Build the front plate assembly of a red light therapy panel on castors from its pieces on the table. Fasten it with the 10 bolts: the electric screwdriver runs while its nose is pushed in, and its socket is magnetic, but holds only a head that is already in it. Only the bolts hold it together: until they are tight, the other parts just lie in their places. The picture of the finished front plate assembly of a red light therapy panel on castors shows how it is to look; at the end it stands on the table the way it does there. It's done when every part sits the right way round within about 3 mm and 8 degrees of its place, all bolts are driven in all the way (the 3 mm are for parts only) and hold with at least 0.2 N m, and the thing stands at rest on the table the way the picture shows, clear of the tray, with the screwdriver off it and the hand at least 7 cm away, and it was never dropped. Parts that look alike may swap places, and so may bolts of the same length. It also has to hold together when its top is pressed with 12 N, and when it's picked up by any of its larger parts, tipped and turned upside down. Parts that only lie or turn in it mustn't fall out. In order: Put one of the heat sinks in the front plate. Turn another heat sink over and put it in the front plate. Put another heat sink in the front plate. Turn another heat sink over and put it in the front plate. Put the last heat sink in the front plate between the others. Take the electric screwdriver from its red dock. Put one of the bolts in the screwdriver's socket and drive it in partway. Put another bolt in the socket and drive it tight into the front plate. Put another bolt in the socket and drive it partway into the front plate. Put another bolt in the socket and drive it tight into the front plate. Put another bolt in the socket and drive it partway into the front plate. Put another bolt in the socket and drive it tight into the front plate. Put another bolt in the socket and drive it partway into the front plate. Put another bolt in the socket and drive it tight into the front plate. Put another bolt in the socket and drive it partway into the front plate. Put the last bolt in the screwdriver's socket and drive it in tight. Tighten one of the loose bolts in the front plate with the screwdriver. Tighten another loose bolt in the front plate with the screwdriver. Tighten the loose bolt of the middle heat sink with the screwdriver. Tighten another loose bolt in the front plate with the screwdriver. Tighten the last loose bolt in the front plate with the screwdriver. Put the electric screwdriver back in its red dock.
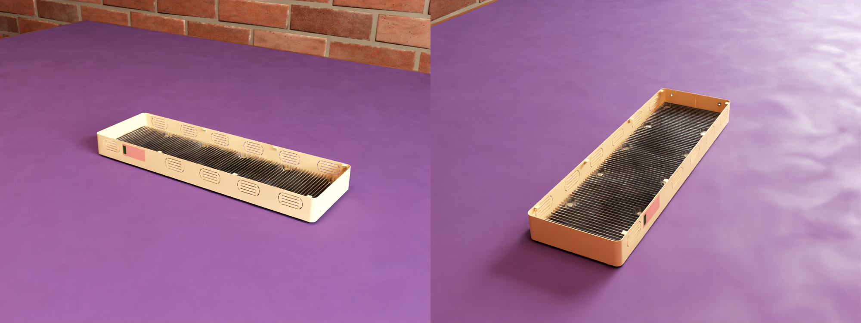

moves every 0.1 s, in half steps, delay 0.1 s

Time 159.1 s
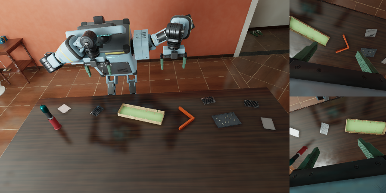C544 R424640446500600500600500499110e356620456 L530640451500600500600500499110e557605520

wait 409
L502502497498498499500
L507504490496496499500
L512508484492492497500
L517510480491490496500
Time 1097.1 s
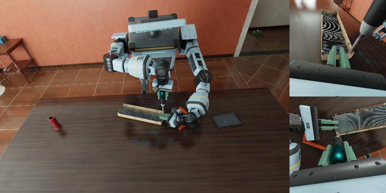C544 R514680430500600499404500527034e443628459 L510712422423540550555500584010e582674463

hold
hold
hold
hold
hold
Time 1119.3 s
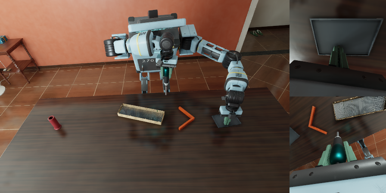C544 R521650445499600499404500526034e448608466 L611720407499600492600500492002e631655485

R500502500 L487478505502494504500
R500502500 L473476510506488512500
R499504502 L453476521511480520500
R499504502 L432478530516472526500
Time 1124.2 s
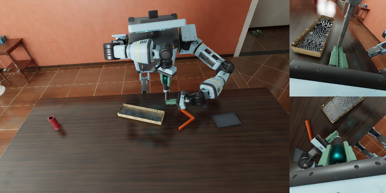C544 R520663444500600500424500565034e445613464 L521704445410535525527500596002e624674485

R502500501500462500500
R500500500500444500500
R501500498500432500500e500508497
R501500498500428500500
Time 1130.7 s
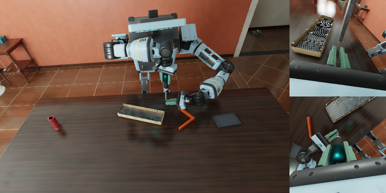C544 R520660444500600500417500556034e446611464 L521704445410534525527500596010e624674485

R469504461500486500500
R453510445500480500500
R446516435500478500500
R444520431500476500500
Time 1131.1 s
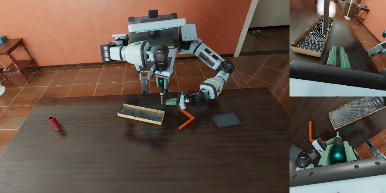C544 R512661434500600500411500545034e441614463 L521704445410534525527500596010e624674485

R445524432497476500500 L496496499501498498500
R453530442497480500500 L491490496502492494500
R464532457500486500500 L480486491502482487500
R478530475500492500500 L463480483504472481500
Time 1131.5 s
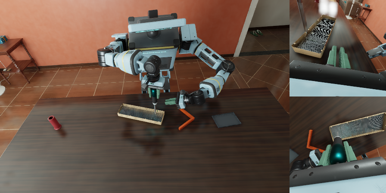C544 R501668420500600499405500530034e436620461 L519703444410537521522498597010e624672485

R491526489500494500500 L451478480505464479500
R495516497 L452484481505464479500
R497508500 L457490482504466481500e481424462
R500504503e499498502 L458492483504468483500
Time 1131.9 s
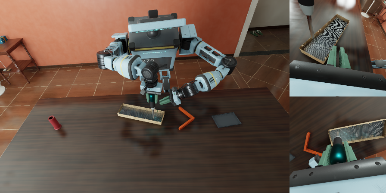C544 R498673417500600499404500527034e434624460 L509699440414551500496493600010e623662480

L464494485504472488500e462406461
R500498500 L472498488503476490500
L478504489501478491500e454424475
R500498500 L477506491501480491500
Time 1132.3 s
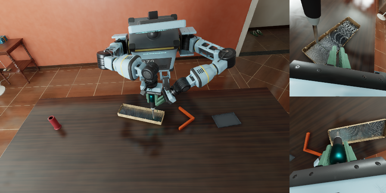C544 R498674418500600499404500527034e434624460 L502699436421559485476493597010e615642471

L476506493503482492500
L474506492503480492500
L469510485501472488500
L455522478500460486500
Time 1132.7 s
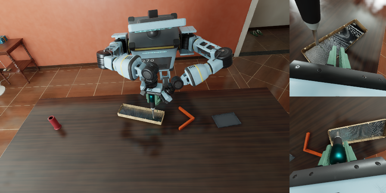C544 R498674418500600499404500527034e434623460 L496700435428564474461493592010e608638467

L451532473499452487500e424562468
L461542475498456489500
L476544483499466492500
L486540492499480494500
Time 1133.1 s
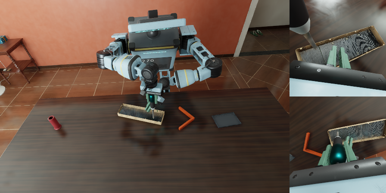C544 R498674418500600499404500527034e434623460 L487708430446570454435499576010e594651461

L494534498
L497524500500498500500
L499516502
hold
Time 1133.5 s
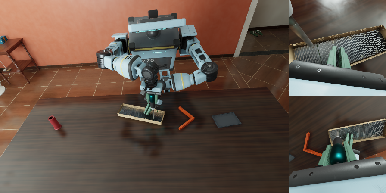C544 R498674418500600499404500527034e434623460 L486714429450571451430500571010e589658461

L500502500
hold
hold
hold
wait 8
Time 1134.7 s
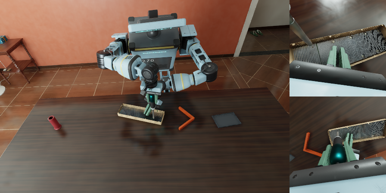C544 R498674418500600499404500527034e434623460 L486715429449571451430500571010e588658461

hold
hold
hold
hold
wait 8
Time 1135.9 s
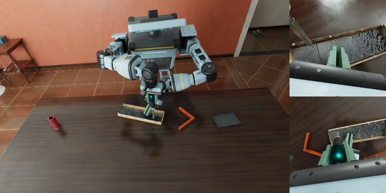C544 R498674418500600499404500527034e434623460 L486715429449571451430500571010e588658461

hold
hold
hold
hold
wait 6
